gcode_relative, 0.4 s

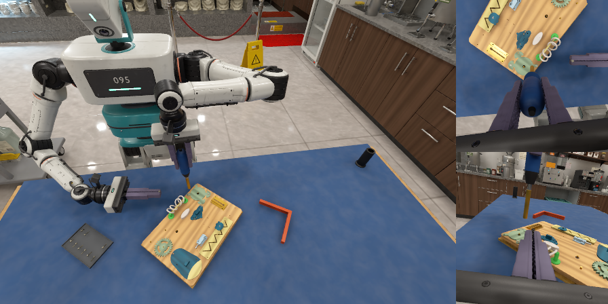R 360 51 88, 7 99 -8, 100 -7 0, 2. L 350 168 235, 0 1 -100, 6 -100 -1, 33. Base. Camera 801 238 768, -67 12 -73, 15 99 2

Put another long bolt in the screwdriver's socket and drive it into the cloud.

T1 G91 G1 X0.0 Y0.0 Z0.0 A0.0 B0.0 C0.0 S0.0
T2 G91 G1 X1.5 Y-78.8 Z26.4 A-0.1 B0.0 C-1.5 S22.6
